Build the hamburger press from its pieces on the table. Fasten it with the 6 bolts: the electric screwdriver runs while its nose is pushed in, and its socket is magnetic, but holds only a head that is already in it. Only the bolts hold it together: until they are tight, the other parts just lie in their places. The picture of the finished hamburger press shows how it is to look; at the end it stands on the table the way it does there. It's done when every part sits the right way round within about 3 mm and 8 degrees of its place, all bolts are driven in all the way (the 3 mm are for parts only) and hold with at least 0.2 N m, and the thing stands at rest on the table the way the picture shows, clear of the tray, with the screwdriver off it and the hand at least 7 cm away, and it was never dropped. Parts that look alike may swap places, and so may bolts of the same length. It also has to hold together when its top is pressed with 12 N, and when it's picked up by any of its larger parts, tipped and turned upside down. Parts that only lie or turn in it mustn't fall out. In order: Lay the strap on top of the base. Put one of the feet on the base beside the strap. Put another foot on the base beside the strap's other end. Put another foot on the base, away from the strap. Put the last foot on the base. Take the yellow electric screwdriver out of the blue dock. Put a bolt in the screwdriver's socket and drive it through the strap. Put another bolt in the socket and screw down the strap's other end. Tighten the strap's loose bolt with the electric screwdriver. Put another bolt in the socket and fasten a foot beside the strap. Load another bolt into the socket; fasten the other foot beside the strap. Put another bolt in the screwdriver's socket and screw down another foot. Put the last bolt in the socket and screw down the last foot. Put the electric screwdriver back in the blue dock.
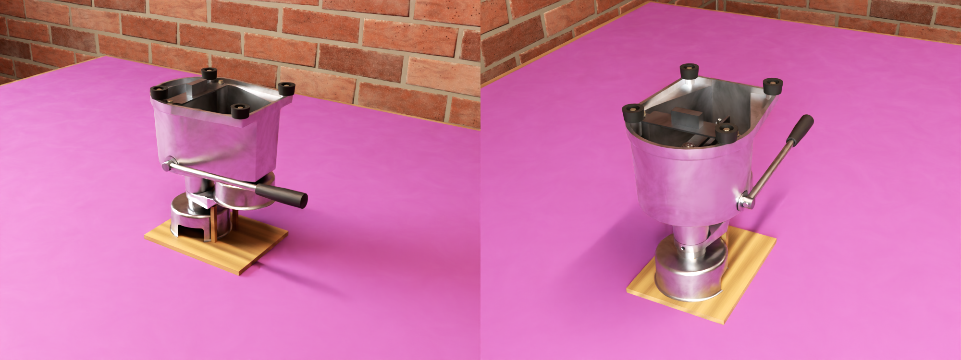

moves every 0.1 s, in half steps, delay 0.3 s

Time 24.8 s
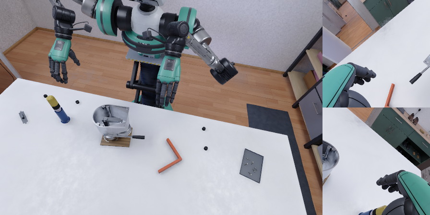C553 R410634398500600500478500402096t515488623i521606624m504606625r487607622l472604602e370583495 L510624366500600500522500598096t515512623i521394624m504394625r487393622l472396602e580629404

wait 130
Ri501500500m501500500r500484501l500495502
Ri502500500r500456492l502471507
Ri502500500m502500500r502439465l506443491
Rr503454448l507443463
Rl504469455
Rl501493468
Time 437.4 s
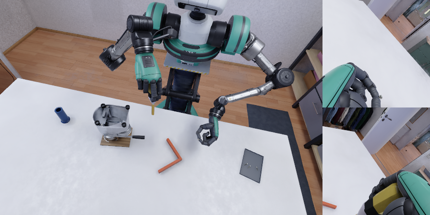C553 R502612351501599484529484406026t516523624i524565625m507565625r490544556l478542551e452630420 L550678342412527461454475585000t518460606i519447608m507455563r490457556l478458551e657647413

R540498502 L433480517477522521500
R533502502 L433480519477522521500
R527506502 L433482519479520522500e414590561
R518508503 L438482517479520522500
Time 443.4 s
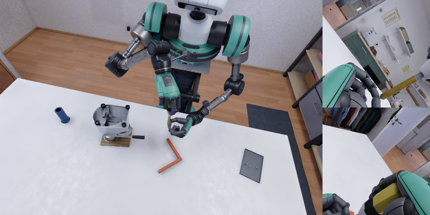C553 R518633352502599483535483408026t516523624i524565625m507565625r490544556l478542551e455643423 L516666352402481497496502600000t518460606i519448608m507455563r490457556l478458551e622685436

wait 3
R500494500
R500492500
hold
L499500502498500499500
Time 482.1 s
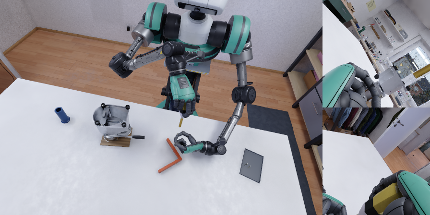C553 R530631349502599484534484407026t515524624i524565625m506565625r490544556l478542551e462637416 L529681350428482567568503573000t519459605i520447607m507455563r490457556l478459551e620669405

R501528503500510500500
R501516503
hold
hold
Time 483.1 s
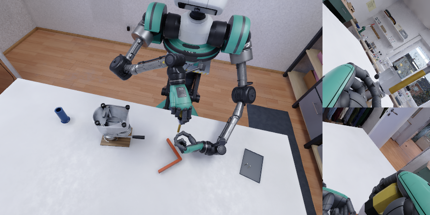C553 R530643349501599484523484404026t515524624i524565625m506565625r490544556l478542551e461643419 L529681350428482567568503573000t519459605i520447607m507455563r490457556l478459551e620669405

hold
Lt500495498
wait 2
Ri497483494
Rm500489496
hold
R500500500
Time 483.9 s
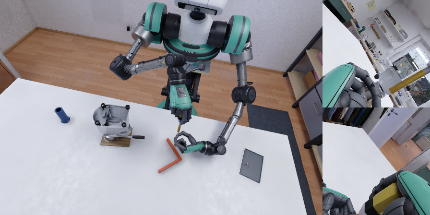C553 R530643349501599484523484404026t515524624i524565625m506565625r490544556l478542551e461643419 L529681350428482567568503573000t519459606i520447607m507455563r490457556l478459551e620669405

R501504498
R501508498
R500510500i498484495
R500512500
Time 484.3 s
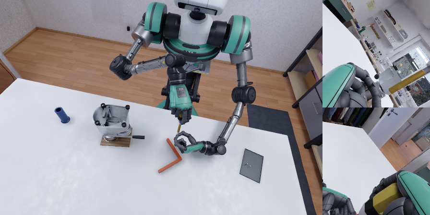C553 R530644349501599484523484404026t515524624i523566625m506565625r490544556l478542551e461643419 L529681350428482567568503573000t519459606i520447607m507455563r490457556l478459551e620669405

R502514501
R502512501
hold
R499498502 Li500505497
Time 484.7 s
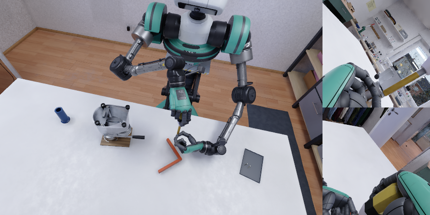C553 R530647348501599484523484404026t515524624i523566625m506565625r490544556l478542551e461645420 L529681350428482567568503573000t519459606i520447607m507455563r490457556l478459551e620669405

hold
hold
hold
hold
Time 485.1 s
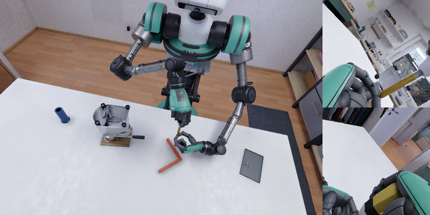C553 R530648348501599484523484404026t515524624i523566625m506565625r490544556l478542551e461645420 L529681350428481567568503573000t518459606i519446607m507455563r490457556l478459551e620669405

hold
R500494500
R500492500
hold
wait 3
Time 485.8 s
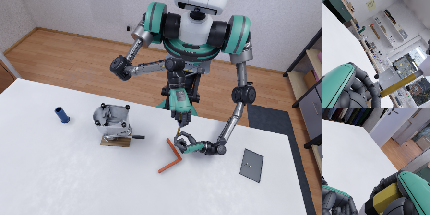C553 R530648348501599484523484404026t515524624i523566625m506565625r490544556l478542551e461645420 L529681350428481567568503573000t518459606i519446607m507455563r490457556l478459551e620669405

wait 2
Lt501495497
R499494502
R499488502
R499480502
R501478503
R504480501
hold
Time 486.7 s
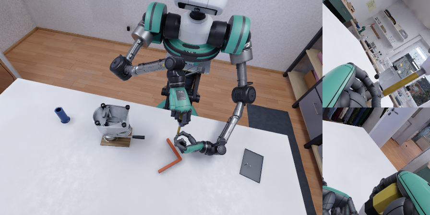C553 R530646348501599484523484404026t515524624i523566625m506565625r490544556l478542551e461645420 L529681350428482567568503573000t518459606i519446607m507455563r490457556l478459551e620669405

hold
Rt503528490
hold
R499496502
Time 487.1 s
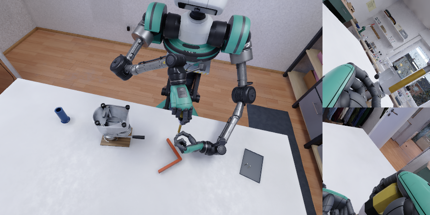C553 R530643348501599484523484404026t515524624i523566625m506565625r490544556l478542551e462643418 L529681350428482567568503573000t518459606i519446607m507455563r490457556l478459551e620669405

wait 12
R499502502
R497508501
R496512500
R497514501
R499516502
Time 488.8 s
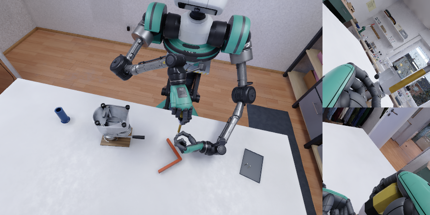C553 R530644349501599484523484404026t515524624i523566625m506565625r490544556l478542551e462643419 L529681350428482567568503573000t518459606i519446607m507455563r490457556l478459551e620669405

R499516502
R499510502
Rt502528491
hold
